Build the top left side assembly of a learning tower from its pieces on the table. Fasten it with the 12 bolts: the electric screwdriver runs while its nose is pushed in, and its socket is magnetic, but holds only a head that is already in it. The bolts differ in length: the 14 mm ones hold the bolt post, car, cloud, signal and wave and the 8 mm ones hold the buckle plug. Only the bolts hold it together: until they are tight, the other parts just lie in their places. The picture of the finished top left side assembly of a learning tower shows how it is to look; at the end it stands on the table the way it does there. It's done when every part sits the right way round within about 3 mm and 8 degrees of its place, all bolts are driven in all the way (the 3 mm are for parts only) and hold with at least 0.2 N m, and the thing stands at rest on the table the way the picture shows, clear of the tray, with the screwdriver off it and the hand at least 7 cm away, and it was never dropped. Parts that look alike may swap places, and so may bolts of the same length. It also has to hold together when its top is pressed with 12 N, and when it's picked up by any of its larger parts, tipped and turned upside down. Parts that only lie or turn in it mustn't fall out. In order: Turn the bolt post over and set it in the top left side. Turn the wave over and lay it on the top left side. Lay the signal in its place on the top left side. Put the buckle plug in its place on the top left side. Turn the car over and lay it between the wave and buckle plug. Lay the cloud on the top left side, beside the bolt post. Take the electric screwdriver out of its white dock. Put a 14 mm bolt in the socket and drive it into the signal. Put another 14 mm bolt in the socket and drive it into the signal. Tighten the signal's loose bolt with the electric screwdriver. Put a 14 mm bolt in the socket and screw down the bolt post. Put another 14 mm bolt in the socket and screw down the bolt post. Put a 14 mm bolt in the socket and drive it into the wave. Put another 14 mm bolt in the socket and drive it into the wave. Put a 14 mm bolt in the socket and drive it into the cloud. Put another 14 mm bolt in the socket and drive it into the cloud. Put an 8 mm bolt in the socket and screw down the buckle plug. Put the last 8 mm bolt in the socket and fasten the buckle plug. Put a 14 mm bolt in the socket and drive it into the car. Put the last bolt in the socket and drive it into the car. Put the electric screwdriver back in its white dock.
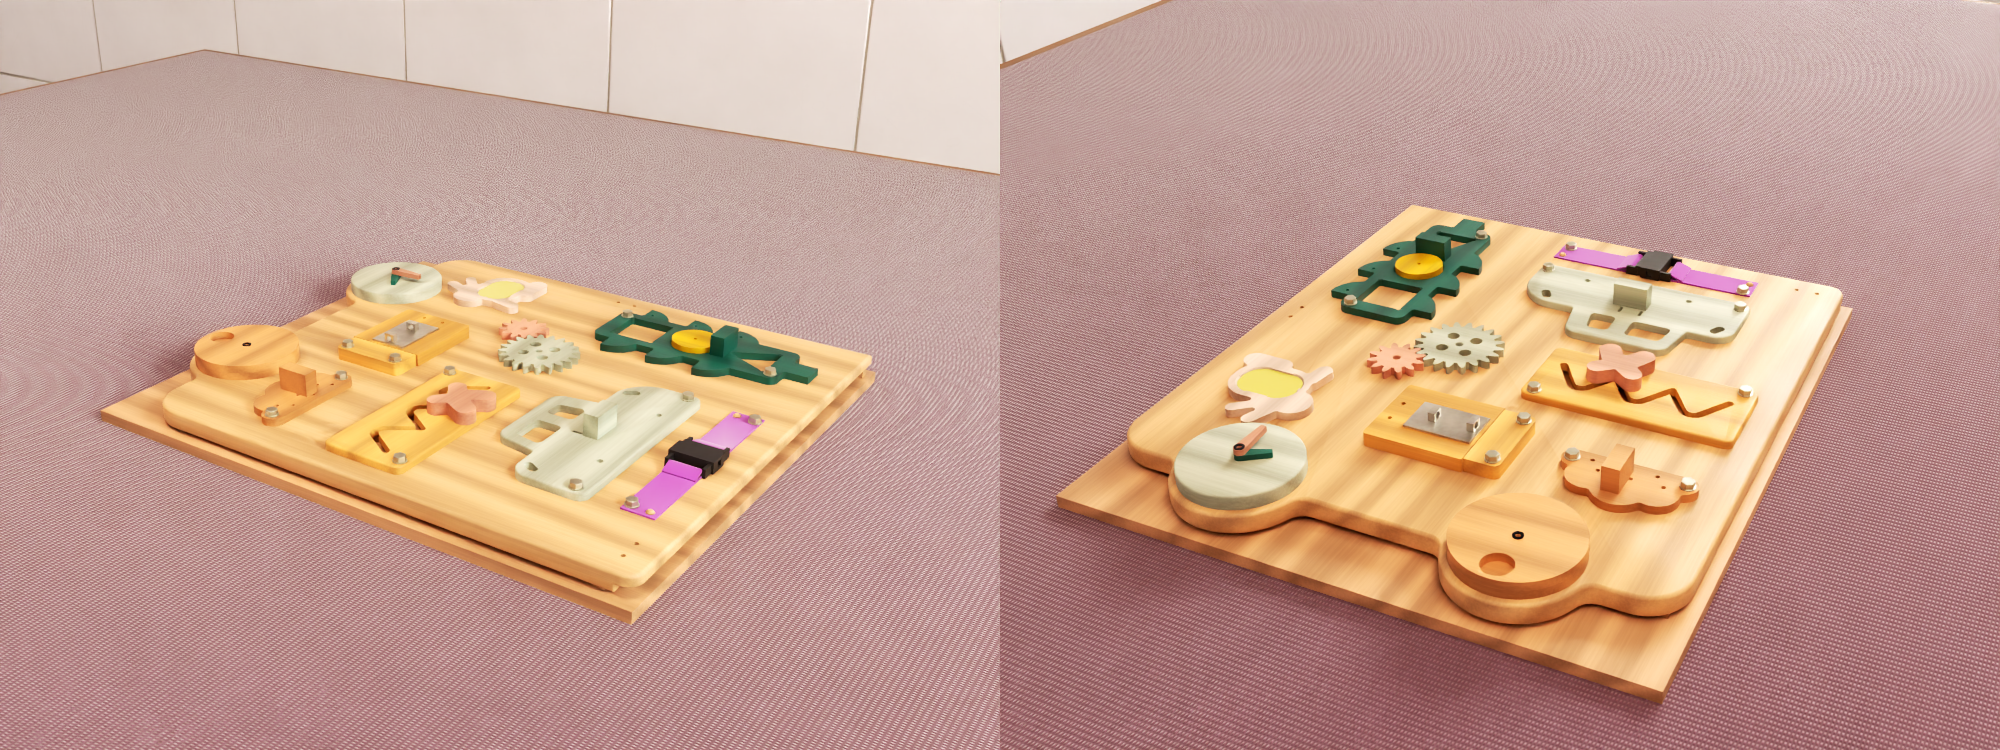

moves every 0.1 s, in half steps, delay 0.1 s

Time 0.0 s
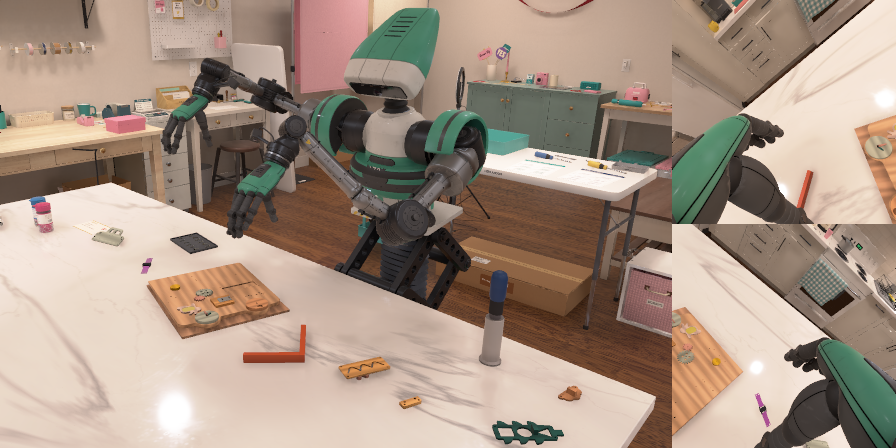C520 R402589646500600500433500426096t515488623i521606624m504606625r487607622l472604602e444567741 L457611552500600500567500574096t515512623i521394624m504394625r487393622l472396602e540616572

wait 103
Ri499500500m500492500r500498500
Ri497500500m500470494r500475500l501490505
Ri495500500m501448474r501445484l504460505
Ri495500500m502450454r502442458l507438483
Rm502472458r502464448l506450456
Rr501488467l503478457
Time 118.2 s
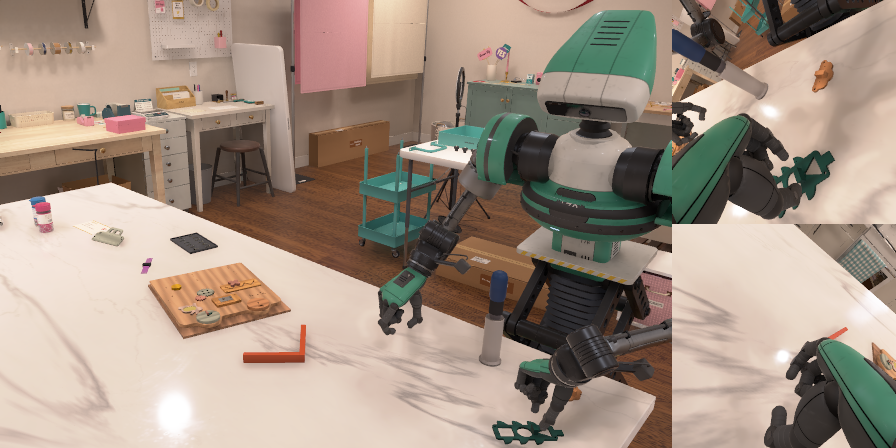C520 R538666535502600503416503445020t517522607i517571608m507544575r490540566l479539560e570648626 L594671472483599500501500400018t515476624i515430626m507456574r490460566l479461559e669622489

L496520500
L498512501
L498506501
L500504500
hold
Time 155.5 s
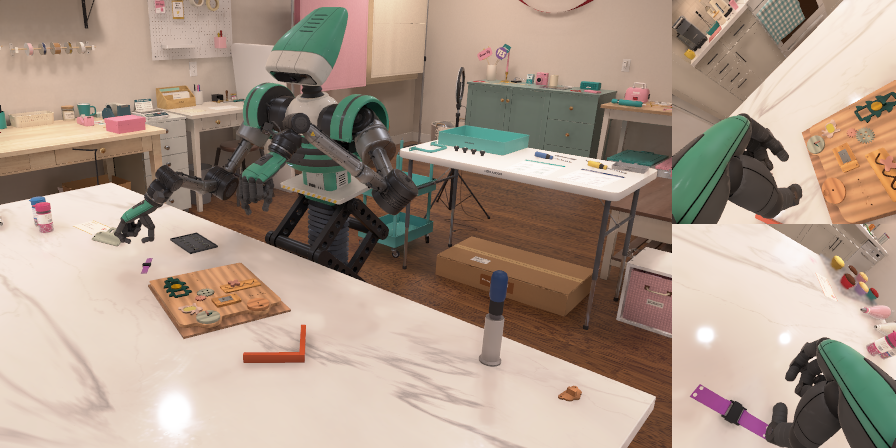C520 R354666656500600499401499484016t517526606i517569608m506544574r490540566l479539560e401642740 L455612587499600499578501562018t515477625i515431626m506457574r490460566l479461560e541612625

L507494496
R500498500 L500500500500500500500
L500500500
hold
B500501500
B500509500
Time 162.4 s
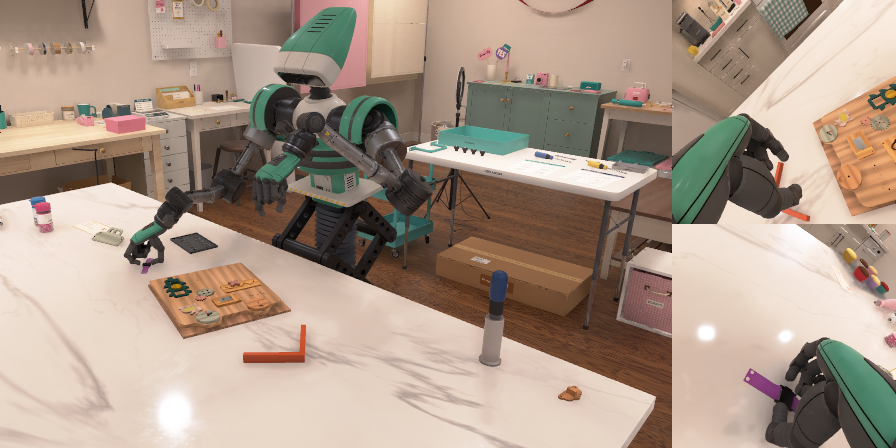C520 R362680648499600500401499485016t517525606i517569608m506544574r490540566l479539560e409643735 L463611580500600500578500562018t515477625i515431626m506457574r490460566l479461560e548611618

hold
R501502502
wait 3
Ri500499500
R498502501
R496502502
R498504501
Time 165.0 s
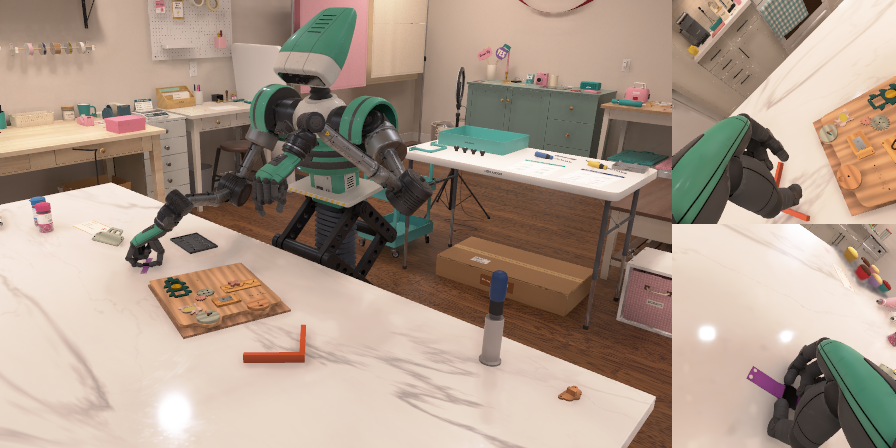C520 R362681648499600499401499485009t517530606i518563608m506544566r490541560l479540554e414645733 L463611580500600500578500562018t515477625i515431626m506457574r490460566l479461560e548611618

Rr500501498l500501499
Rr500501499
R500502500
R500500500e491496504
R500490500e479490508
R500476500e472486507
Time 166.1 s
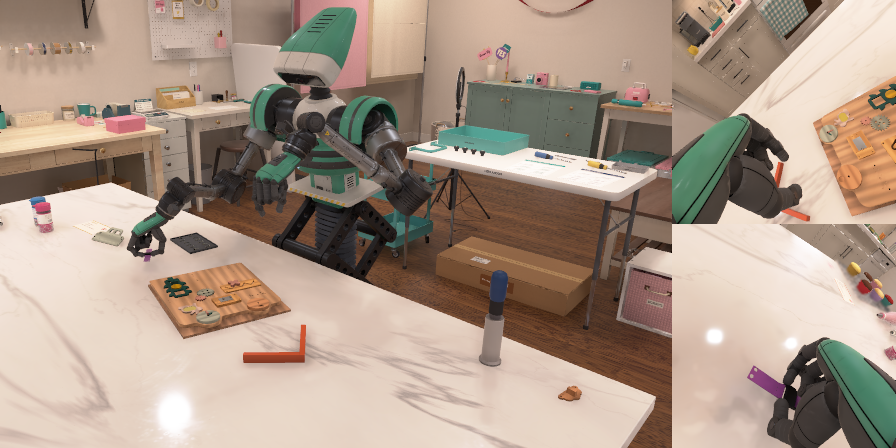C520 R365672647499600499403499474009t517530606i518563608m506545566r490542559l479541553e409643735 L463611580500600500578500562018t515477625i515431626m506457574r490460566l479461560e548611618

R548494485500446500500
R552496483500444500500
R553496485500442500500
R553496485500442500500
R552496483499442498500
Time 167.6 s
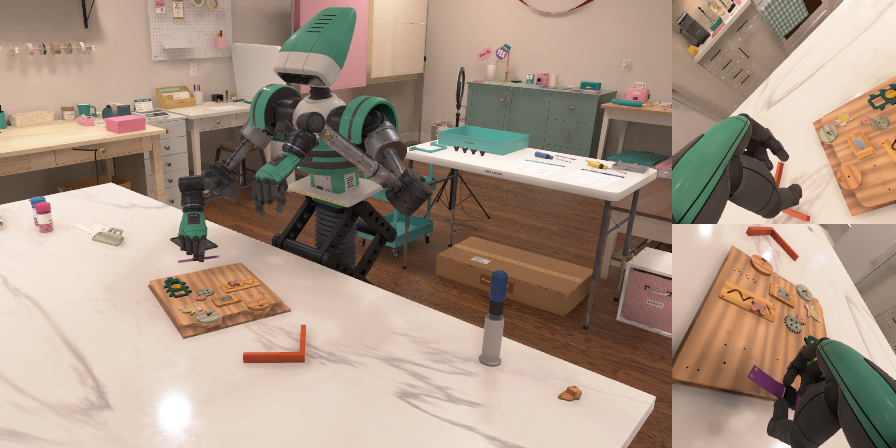C520 R408669635500600498527498404009t518530606i518563608m506545566r490542559l479541553e400638741 L463611580500600499578500562018t515477625i515431626m506457574r490460566l479461560e548611618

R538506486500460500500
R525516492499472498500
R513520496499484498500
R504518498
R500510500
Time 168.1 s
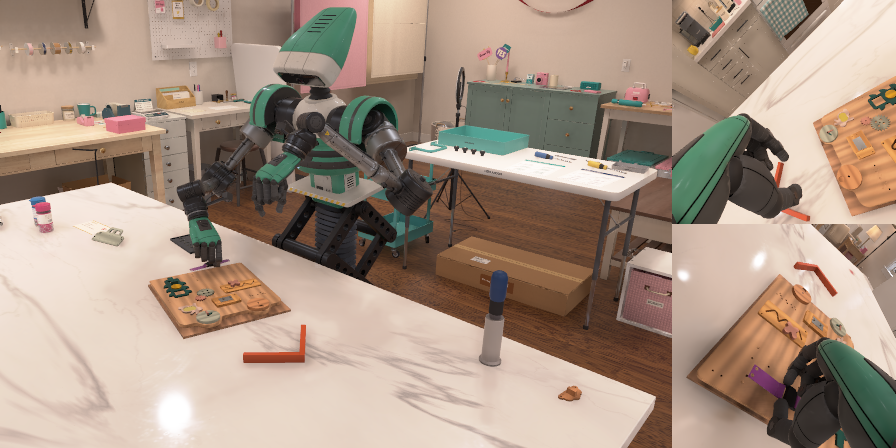C520 R415672632500600498553498415009t518530606i518563608m506545566r490542559l479541553e401637735 L463611580500600500578500562018t515477625i515431626m506457574r490460566l479461560e548611618

hold
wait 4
Rt499502499
hold
hold
hold
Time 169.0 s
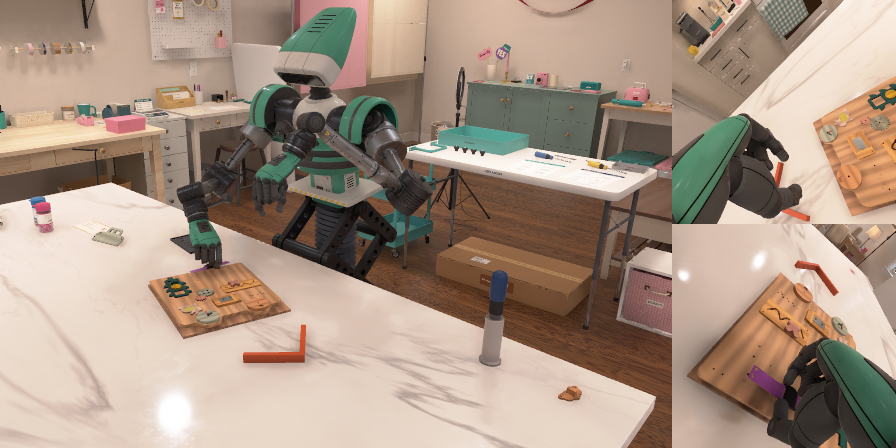C520 R415673632501600498553498415009t517530607i518563608m506545566r490542559l479541553e401637735 L463611580500600500578500562018t515477625i515431626m506457574r490460566l479461560e548611618

hold
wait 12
R501502502
R501506502497500504500
R501508502494498505500
R502510504494498505500
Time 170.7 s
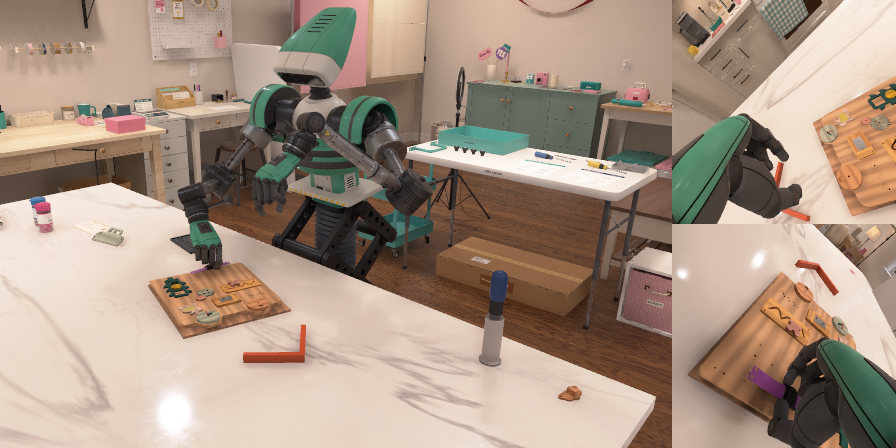C520 R415674632499600497553498415009t517530607i518563608m506545566r490542559l479541553e401637735 L463611580500600500578500562018t515477625i515431626m506457574r490460566l479461560e548611618

R501510502494498505500
R501508502496498504500
hold
hold
hold
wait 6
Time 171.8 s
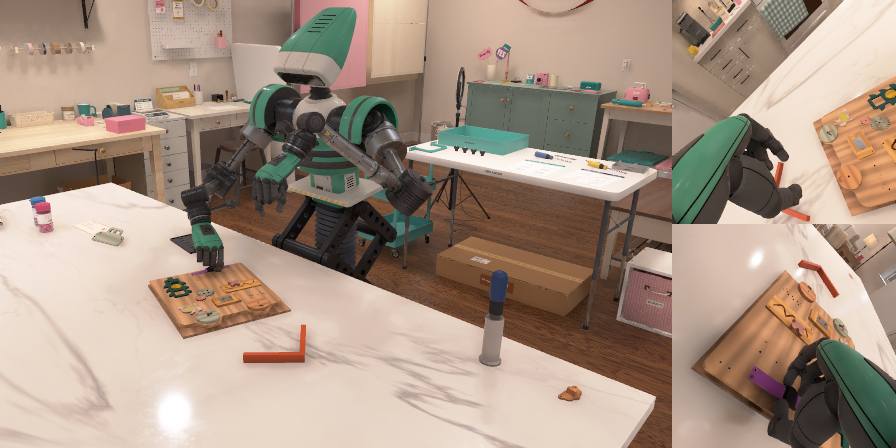C520 R415676632496600493554496416009t517530607i518563608m506545566r490542559l479541553e402639738 L463611580500600500578500562018t515477625i515431626m506457574r490460566l479461560e548611618

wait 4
R500500500498502501500
R501502502498504501500
R499504503
R498502501500500500500
R498500501500502500500
R501500502500506500500
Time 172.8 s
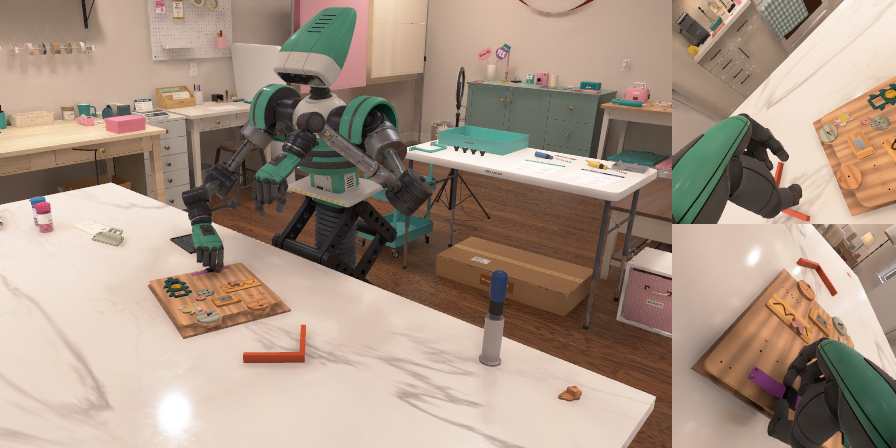C520 R415676633495600492553496415009t517530607i518563608m506545566r490542559l479541553e402639738 L463611580500600500578500562018t515477625i515431626m506457574r490460566l479461560e548611618

R503500501
R502500499
R501500497500498500500t501503499i501497499
R499500498500494500500
hold
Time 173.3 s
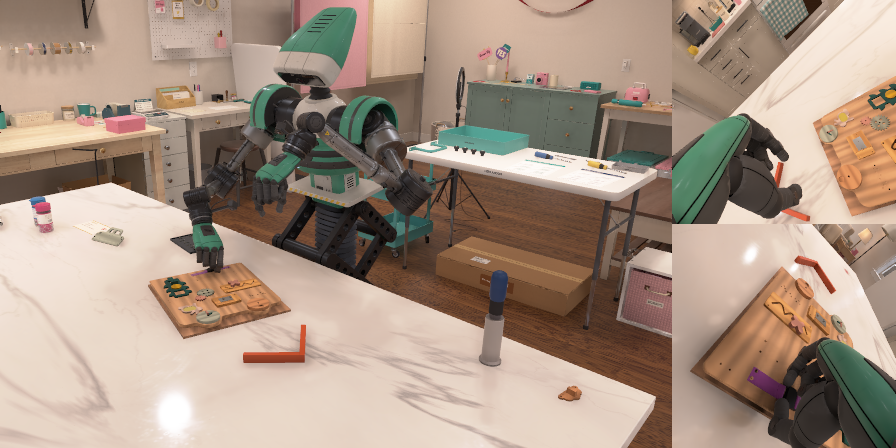C520 R415676632495600492551496414007t517531606i518561607m506545566r490542558l479541553e402639738 L463611580500600500578500562018t515477625i515431626m506457574r490460566l479461560e548611618

R501498502500500500500i500497499
R501498502500502500500t500501500i500499500
Rt500499500i500501500m500500501r500500501l500500501
Rt500497500i500503500
Rt500496500i500504500
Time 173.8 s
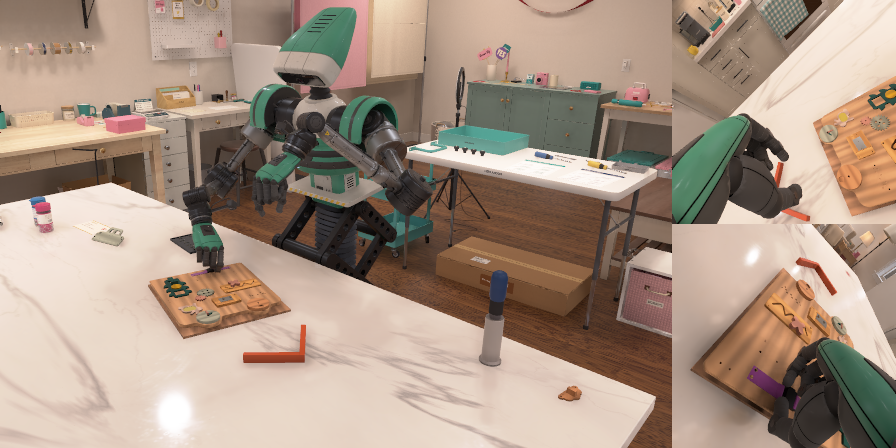C520 R415676633495600492552496415006t518532606i518561607m506545566r490542559l479541553e402639738 L463611580500600500578500562018t515477625i515431626m506457574r490460566l479461560e548611618

Ri499503500m500499503r500499503l500499502
Rt499499500m500499505r500499505l500499504
Rt499498500i499504500m500499505r500499505l500499504
Rm500500504l500499503
Rr500500502
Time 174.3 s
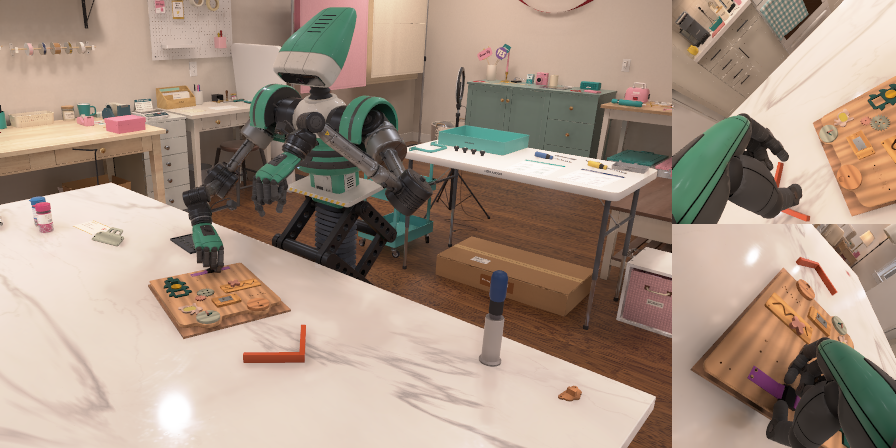C520 R415676633495600492552496415012t517527606i517566607m506543571r490541564l479540557e402639738 L463611580500600500578500562018t515477625i515431626m506457574r490460566l479461560e548611618

Rl500500501
Rm500500501
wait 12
Rt500499500
hold
hold
hold
R500498500
R500494500
R500490500
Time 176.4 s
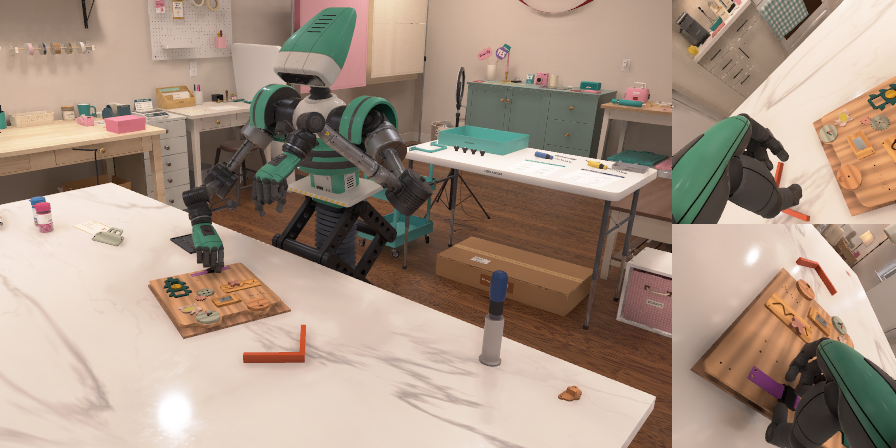C520 R415676633495600492552496415016t517525606i517568607m506543574r490541566l479539559e402639738 L463611580500600500578500562018t515477625i515431626m506457574r490460566l479461560e548611618

R500478500
R500464500
R500458500
R501462502
R501476502
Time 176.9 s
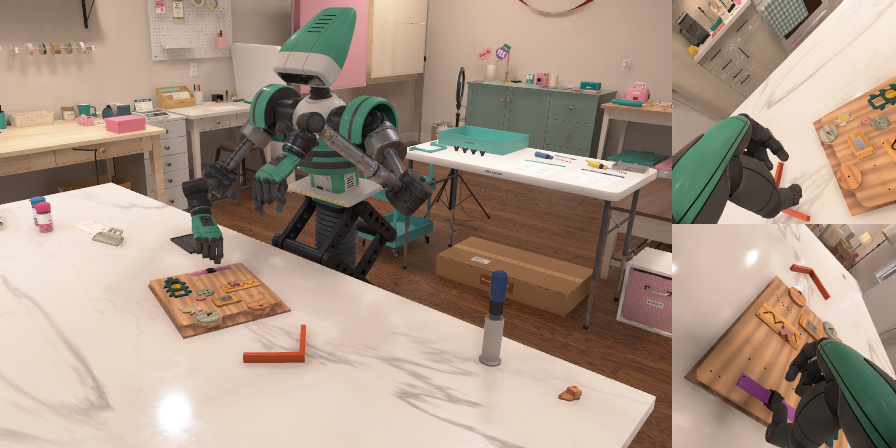C520 R415668632495600492552496415016t517525606i517568607m506543574r490541566l479539559e400638737 L463611580500600500578500562018t515477625i515431626m506457574r490460566l479461560e548611618

hold
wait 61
Ri500501501
Rt501497506i499506508
Rt501486515i497518516
Rt501474517i498529515
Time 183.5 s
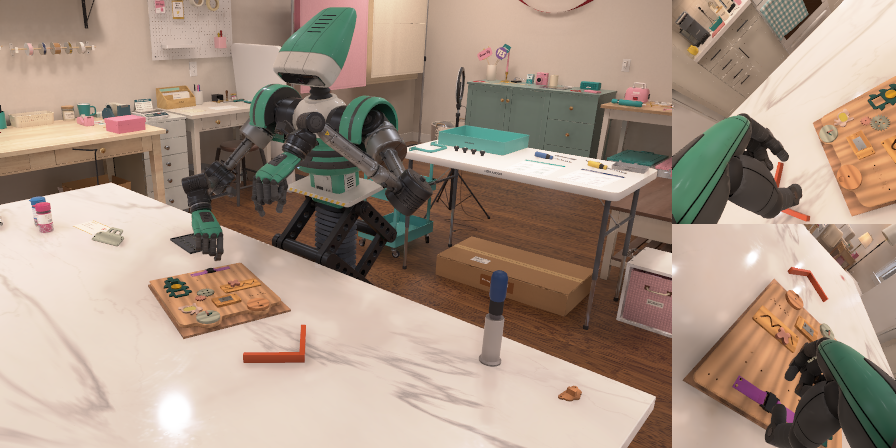C520 R415666633495600492552496415020t517523610i516573614m506543574r490541566l479539559e400637737 L463611580500600500578500562018t515477625i515431626m506457574r490460566l479461560e548611618

Rt498469510i500528507
Rt498477502i501516500
Rt498489499i501506499
Rt499496499
hold
hold
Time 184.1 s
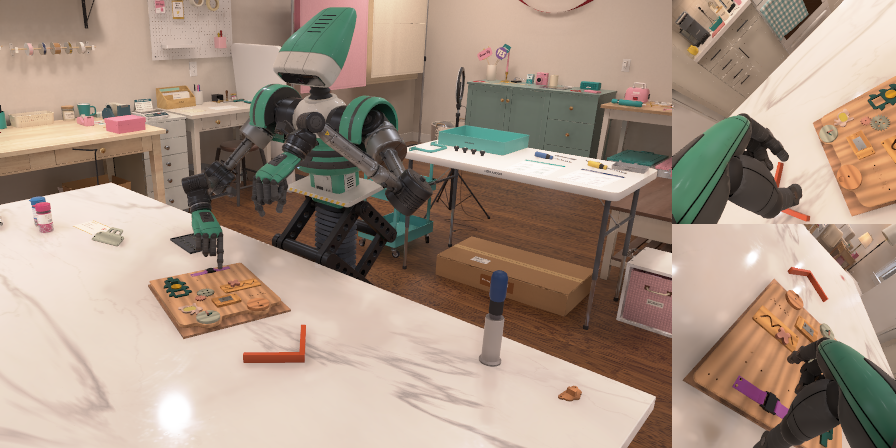C520 R415666633495600492552496415071t515488623i516605624m506543574r490541566l479539559e400637737 L463611580500600500578500562018t515477625i515431626m506457574r490460566l479461560e548611618

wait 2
R496498500500502500500
R484496499501508502500
R466492499504514504500
R442486500507524505500
R422482501510532506500
R410480502512538507500
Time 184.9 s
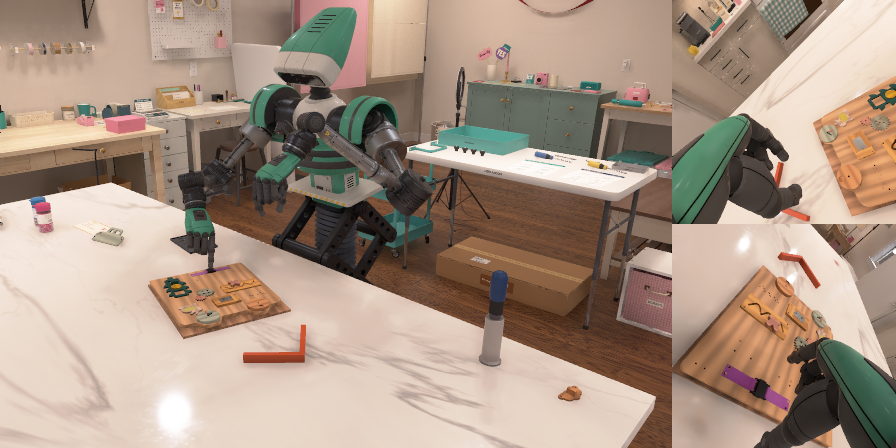C520 R408665632492600496543500410072t515488623i516605624m506543574r490541566l479539559e398635737 L463611580500600500578500562018t515477625i515431626m506457574r490460566l479461560e548611618

R405478507512540507500
R403478512511542508500
R405480516511544508500
R404482518511546508500
R404482523511548508500
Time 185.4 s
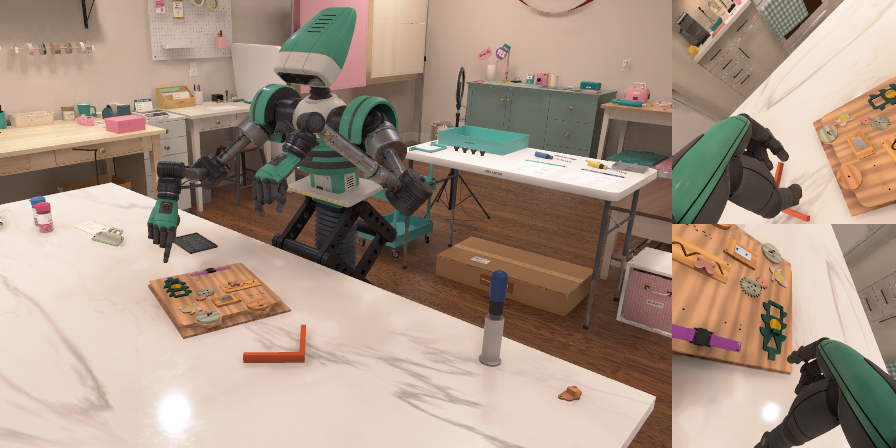C520 R382660635487599511506512401072t515488623i516605624m506543574r490541566l479539559e393629734 L463611580500600500578500562018t515477625i515431626m506457574r490460566l479461560e548611618

R407484528511548508500
R408486535508550507500
R410486540508552507500
R415488544508554507500
R418490550508554507500
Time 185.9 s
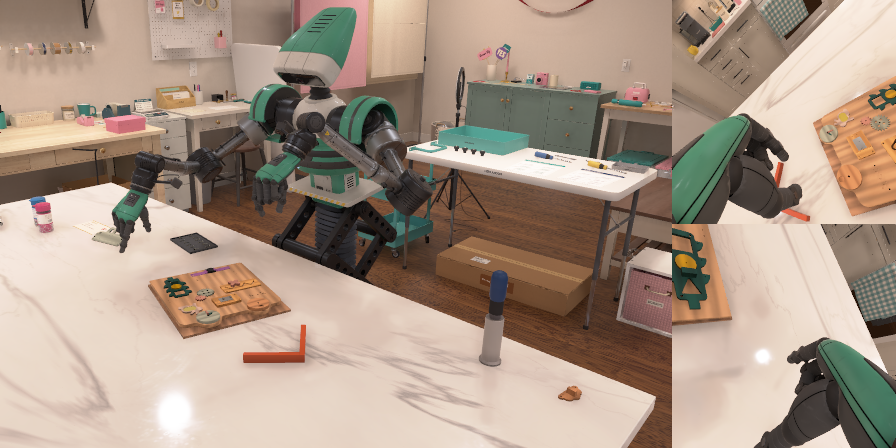C520 R356656643490596525460519411072t515488623i516605624m506543574r490541566l479539559e390624733 L463611580500600500578500562018t515477625i515431626m506457574r490460566l479461560e548611618

R422494554511554508500
R426498559511554508500e487480500
R433502562509556509500
R438504564507556510500
R445504565509556509500
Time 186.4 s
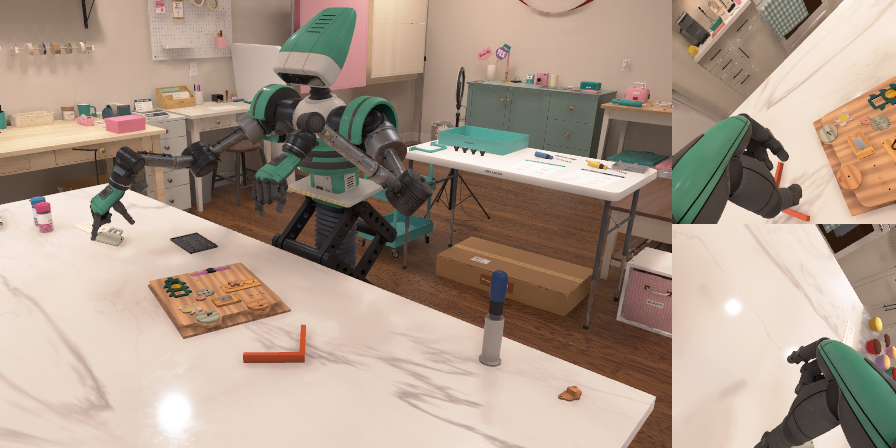C520 R335655658500593536420521445072t515488623i516605624m506543574r490541566l479539559e386619732 L463612580500600500578500562018t515477625i515431626m506457574r490460566l479461560e548611618

R451506569509556509500
R458508568509554509500
R463512570510554511500
R468512567511552513500t500501500
R476514563511548513500t500508502i500493502m500500499r500500499
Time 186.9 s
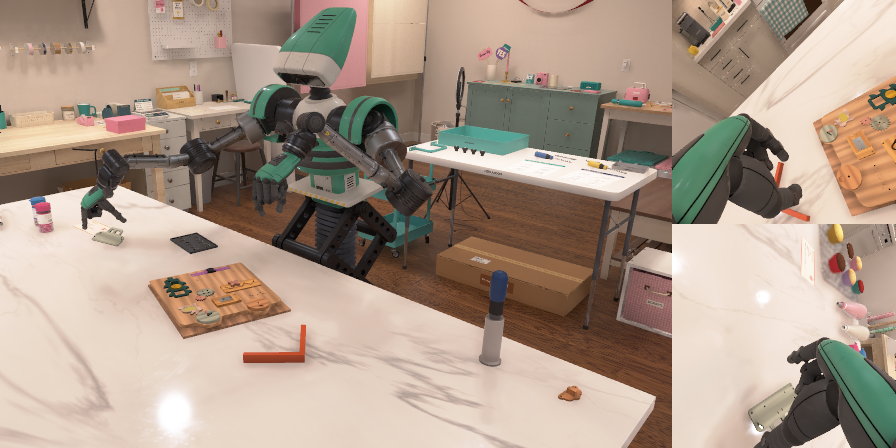C520 R322657679513591539401515499072t515488623i516605624m506543574r490541566l479539559e385616732 L463611580500600500578500562018t515477625i515431626m506457574r490460566l479461560e548611618

R483514555512542510500t500518504i500483504m500500497r500500497l500500498
R489512546511534508500t500533504i500468504
R494510537509528509500t501531502i501470502m500500497r500500497l501500497
R495510531506526508500t501531497i502470497m500500497r500500497
R497510526505522506500t499481497i499519497m500500499r500500499l501500500
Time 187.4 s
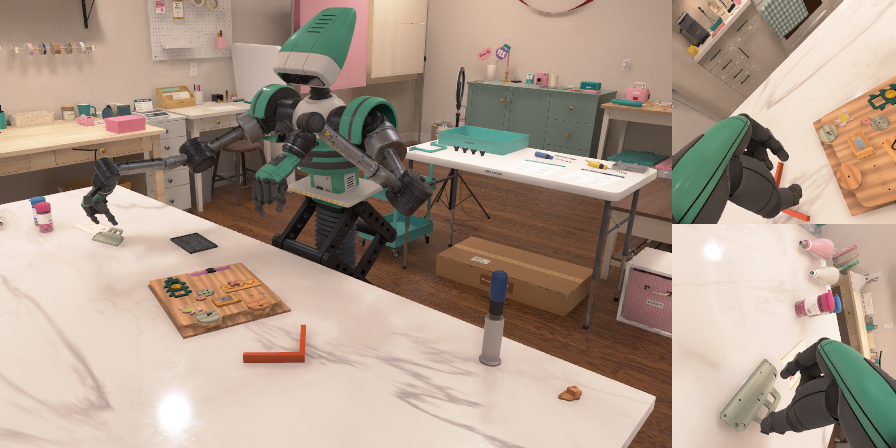C520 R318660691519589541405506532025t516519628i516575629m506543571r490541563l479539557e385615731 L463611580500600500578500562018t515477625i515431626m506457574r490460566l479461560e548611618

R498506519504514504500t499482498i498518498m500499503r500500502l499500503
R499504512504508503500t499480498i498520498
R499502507503504501500t500494498m500501504r500500502l500500502
Rm500501502r500500503
hold
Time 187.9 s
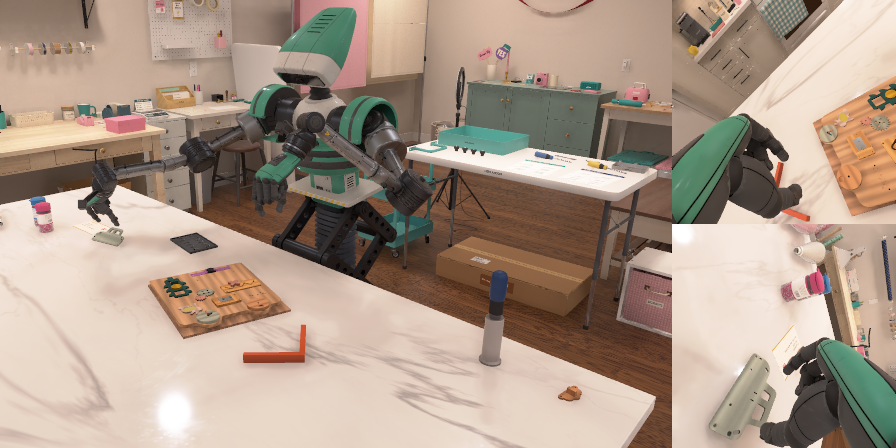C520 R317662696521588542410501544043t515507625i515587626m506543573r490541564l478539559e385615730 L463611580500600500578500562018t515477625i515431626m506457574r490460566l479461560e548611618

hold
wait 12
R501502502
R502508504
R506516508501502502500
R511524513
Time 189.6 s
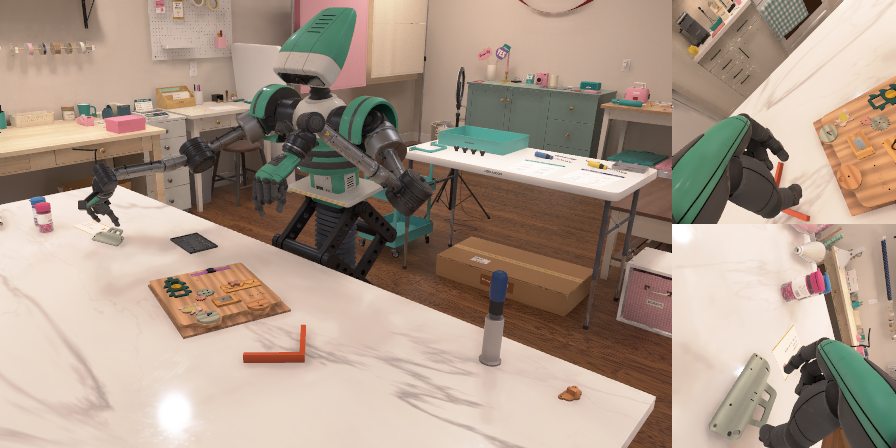C520 R317663696521588542410501544045t515506624i515588625m506544574r490540566l479539559e385615730 L463611580500600500578500562018t515477625i515431626m506457574r490460566l479461560e548611618

R512528516503502501500
R510528515
R508524512
R505518511
R504512507
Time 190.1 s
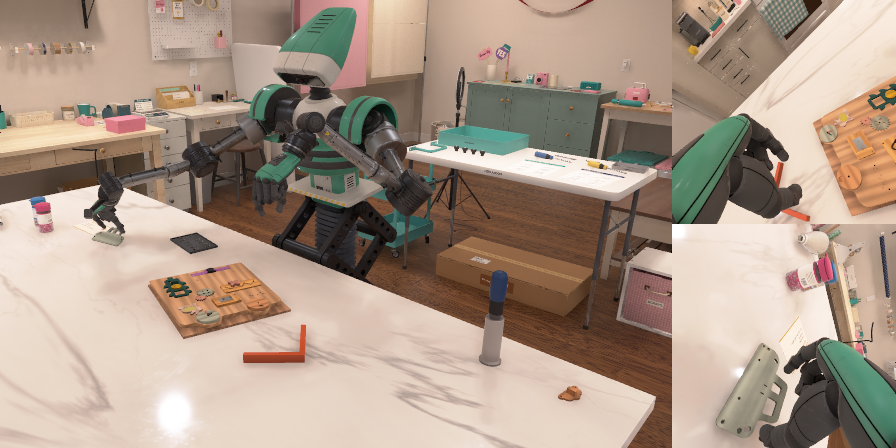C520 R320670699521588543411499545045t515506624i515588625m506544574r490540566l479539559e387620734 L463611580500600500578500562018t515477625i515431626m506457574r490460566l479461560e548611618

R502508504
R501504502
hold
Rt500504500i501497500
Rt500509500i501492500
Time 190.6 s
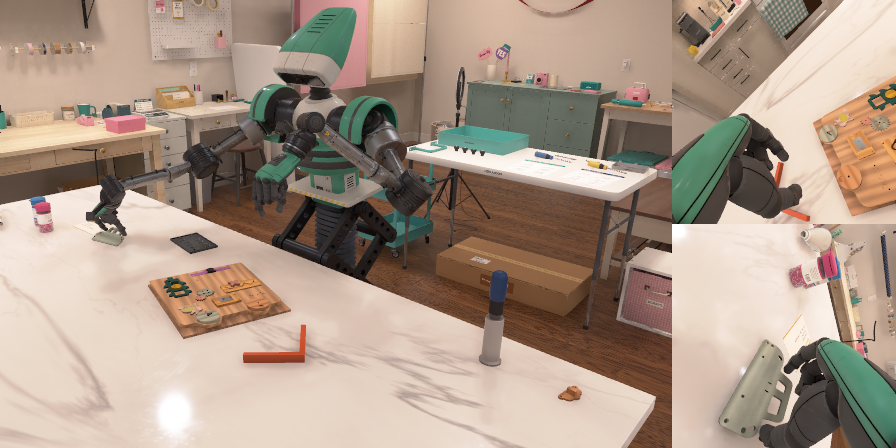C520 R320672701521588543411499545044t515506624i515587625m506544574r490540566l479539559e387621735 L463611580500600500578500562018t515477625i515431626m506457574r490460566l479461560e548611618

Rt500513500i500488500
Rt500502500i500498500
Rt500505500i500495500m500500499r500500498l500500499
Rt501509499i501490499m500500497r500500497l500500497
Rt501510499r500500497
Rt501511499i501488499m500500497r500500497l501500497
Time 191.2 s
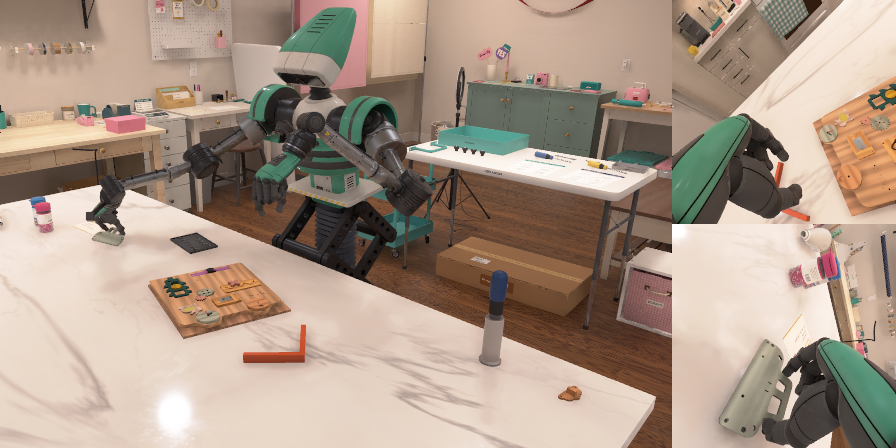C520 R320672701521588543411499545035t515513624i515581625m506544573r490540564l479539558e387621735 L463611580500600500578500562018t515477625i515431626m506457574r490460566l479461560e548611618

Rt501512499m500500497r500500497
Rm500500497r500500497l501501498
Rm500500497r500500497l500500498
Rm500500497l500500498
Rt500512499m500500497r500501497l500500498
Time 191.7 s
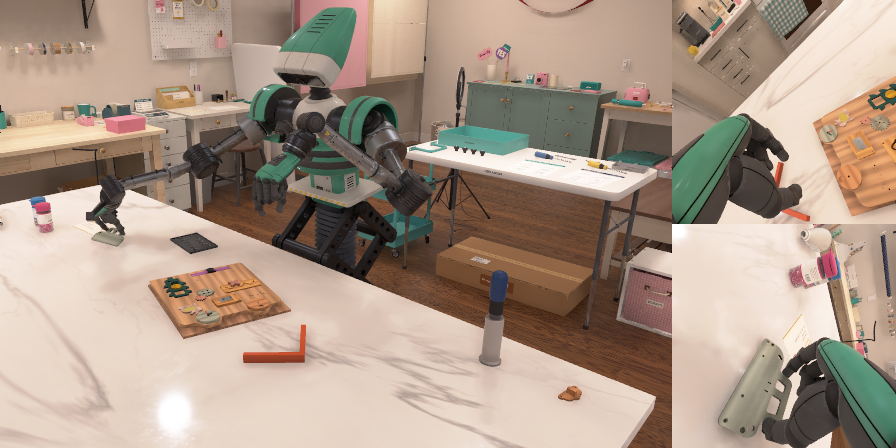C520 R320672701521588543411499545034t515513624i515581625m506544567r490540560l479540554e387621735 L463611580500600500578500562018t515477625i515431626m506457574r490460566l479461560e548611618

Rm500500497
Rl500501499
Rm500501498r500501499
Rl500501499
Rl500501499
Rr499501499
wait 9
Rt501512499
hold
hold
hold
hold
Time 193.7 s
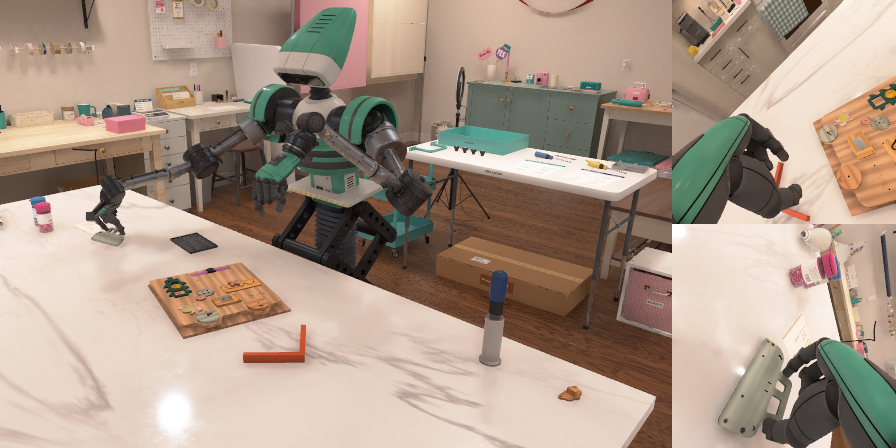C520 R320672701521588543411499545035t515513624i515581625m506545563r490543556l478542551e387621735 L463611580500600500578500562018t515477625i515431626m506457574r490460566l479461560e548611618

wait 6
L492500511504504504500
R500496500 L482500522510508511500
R500484500e494490505 L467502541516512519500
R500472500 L452504557523518524500
R503458501t501512499i501489499 L445506570528522529500
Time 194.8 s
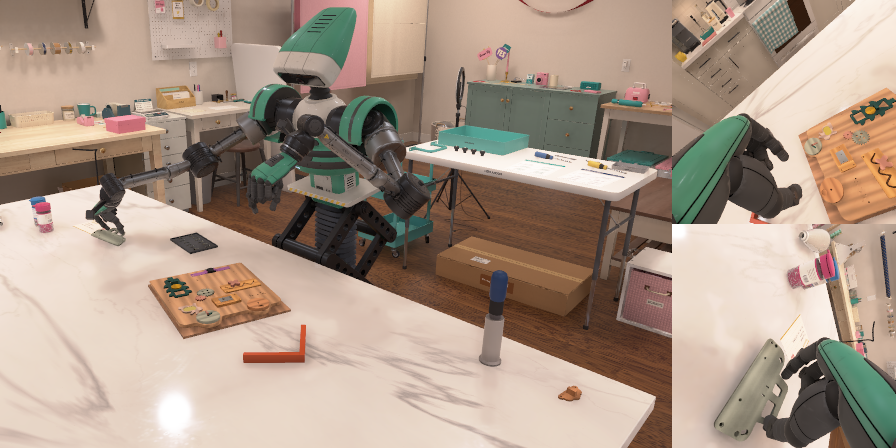C520 R320670700520588543411499545024t515520624i516573625m506545563r490543556l478542551e386620735 L457612587490599509582503557018t515477625i515431626m506457574r490460566l479461560e547614619

R503446501t499497501i499503501m500499508r500498507l501498506 L441508574529522532500
R500500500t499495501 L500500500500500500500
Rl500499505
Rt500498500m500500505l500500502
Rm500500502r500500502l500500502
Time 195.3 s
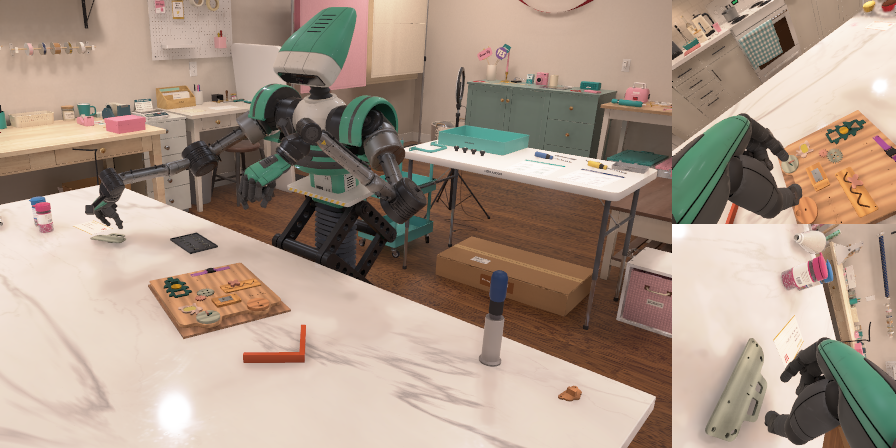C520 R321666700521588543411499545024t515520624i515574626m506544571r490541563l479540557e386620736 L452612593483597517585506552018t515477625i515431626m506457574r490460566l479461560e545617620

Rm500500502
Rm500500501r500500502l500500502
R497486495t500497500i500503500
R491460482r500500501
R489456478t500497500
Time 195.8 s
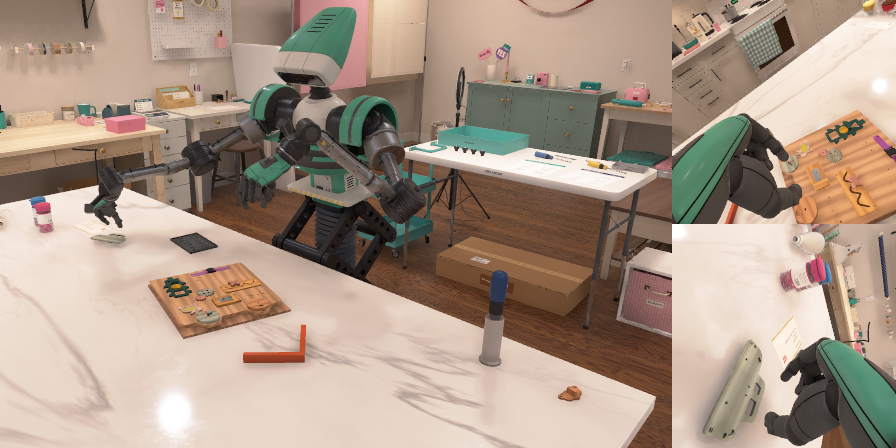C520 R320664700521588543411499545026t515518624i515576626m506543574r490541565l479540559e385619736 L452612593483597517585506552018t515477625i515431626m506457574r490460566l479461560e545618620

R494476487
hold
hold
R501500502
hold
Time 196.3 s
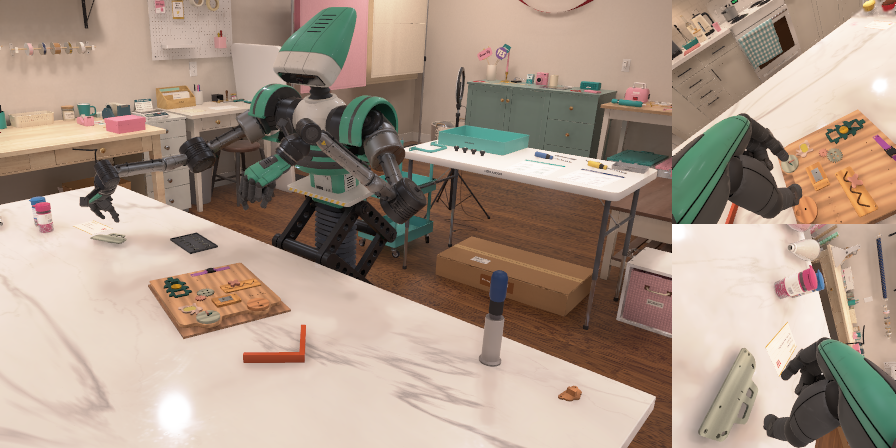C520 R319660697521588543411499545029t515516624i515577626m506543574r490541566l479540559e385615732 L452612593483597517585506552018t515477625i515431626m506457574r490460566l479461560e545618620

hold
hold
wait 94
R501500502496498502500t500498500i500502500
R504502503489498505500
R506504508479494508500t500496500i500504500
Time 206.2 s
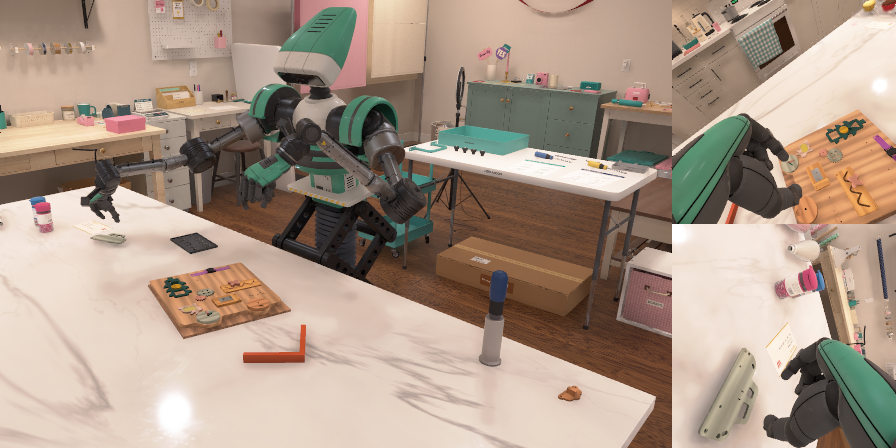C520 R319660697519589541410499544030t515515624i515578626m506543574r490541566l479540559e385616733 L452612593483597517585506552018t515477625i515431626m506457574r490460566l479461560e545617620

R509508513469492513500t500496500i500504500
R511510517460490518500 L501498502
R512510519455488518500t500494500i500506500
R511508517461490515500t500496500i500504500
R507504510471492510500t500495500i500505500e513512567
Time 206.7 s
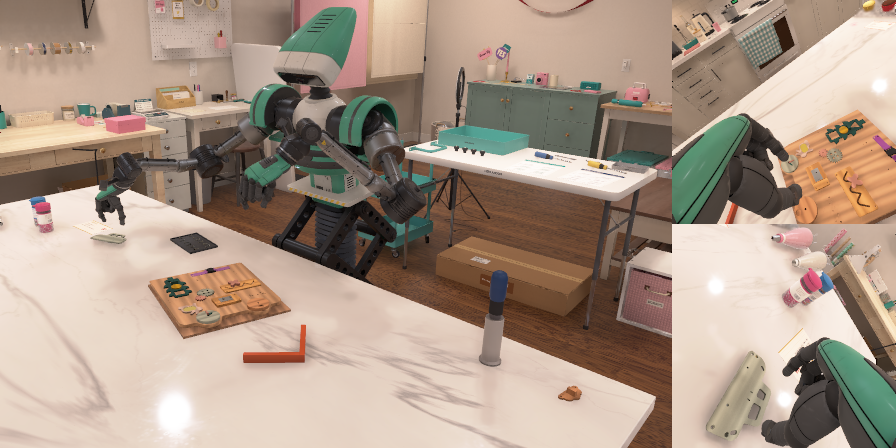C520 R321663700504599510407500536040t514509624i515585626m506543574r490541566l479540559e386626756 L452612593483597517585506552018t515477625i515431626m506457574r490460566l479461560e545617620

R504502504483494506500t501497500
hold
hold
R500500500
hold
hold
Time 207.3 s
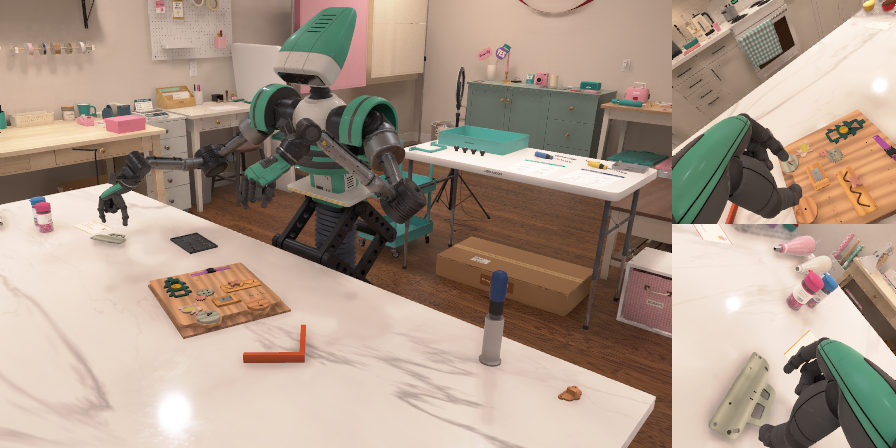C520 R322663700500600500406500533045t515506624i515588626m506543574r490541566l479540559e388628766 L452612593483597517585506552018t515477625i515431626m506457574r490460566l479461560e545617620

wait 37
R500506500
R500514500500502500500
R501524502
R503532501499502498500
R502534499499502498500
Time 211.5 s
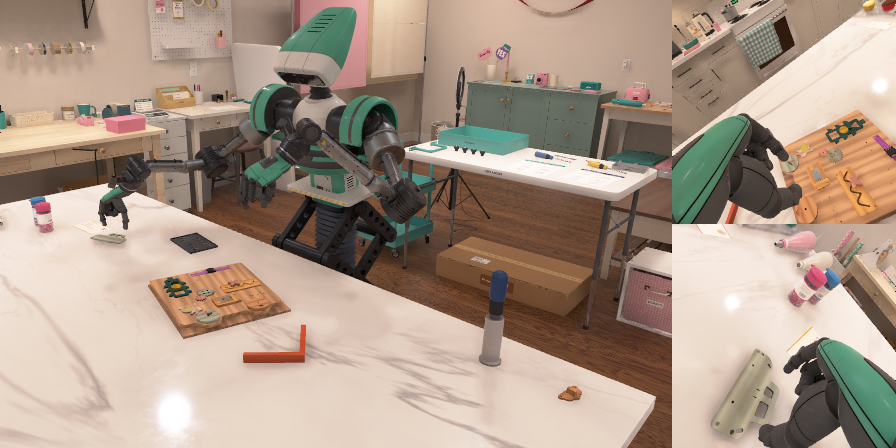C520 R322668700501600500406501534045t515506624i515588626m506543574r490541566l479540559e390630765 L452612593483597517585506552018t515477625i515431626m506457574r490460566l479461560e545617620

R500530500500502500500
R501524502
R501518502
R500512500
R500506500
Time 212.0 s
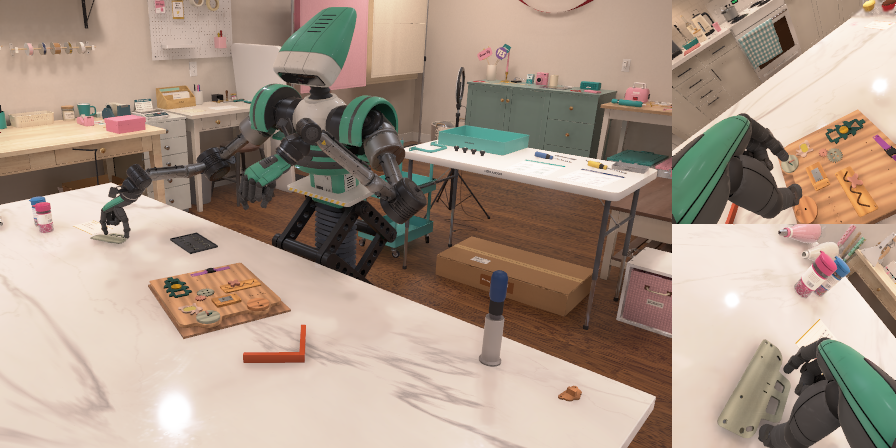C520 R322675700501600500406501535045t515506624i515588626m506543574r490541566l479540559e391631765 L452612593483597517585506552018t515477625i515431626m506457574r490460566l479461560e545617620

R500502500
Rt499502500i500499500
Rt499508500i500494500
Rt500512500i500489500
Rt500511500i500489500
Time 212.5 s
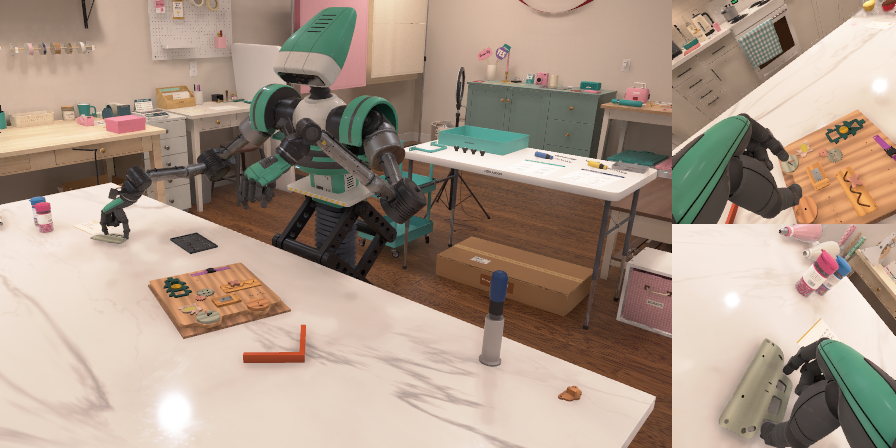C520 R322675700501600500406501535039t515510624i515584626m506543574r490541566l479540559e391631765 L452612593483597517585506552018t515477625i515431626m506457574r490460566l479461560e545617620

Rt500499500i501500500
Rt501503500i501496500m500500499r500500499l500500499
Rt501509499i501492499m500500497r500500497l500500497
Ri501491499l501500497
Rt500512499i500489499m500500497r500500497
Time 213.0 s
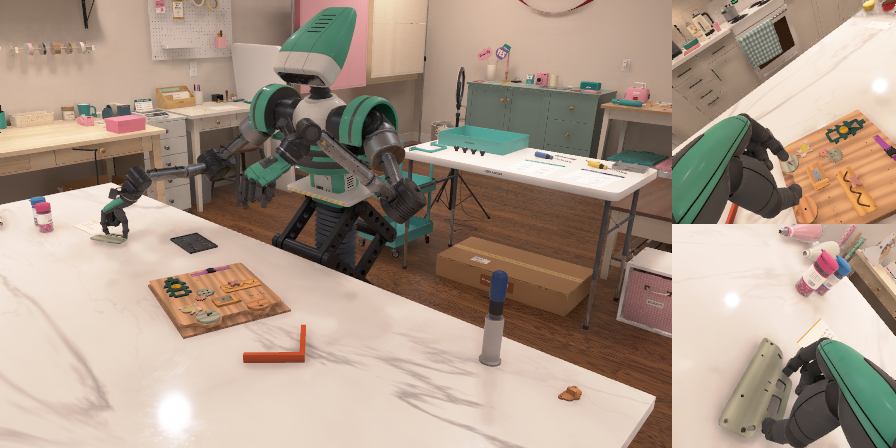C520 R322675700501600500406501535034t515513625i515581626m506543572r490541564l478540557e391631765 L452612593483597517585506552018t515477625i515431626m506457574r490460566l479461560e545617620

Rm500500497r500500497l501501498
Ri501489499m500500497l500500498
Rm500500497r500500497l500500498
Rm500500497l500500498
Rm500500497r500501497l500501498
